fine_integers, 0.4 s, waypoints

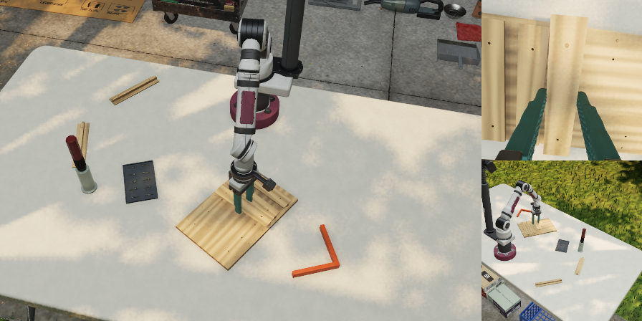R 422 59 54, -1 1 -100, 90 -44 -1, 38. Camera 1216 227 1241, -62 -14 -77, -23 97 1
42157,5901,5367,-26556,-16502,-38,3809

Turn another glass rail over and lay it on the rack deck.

42604,4382,3790,-26937,-16024,12,0
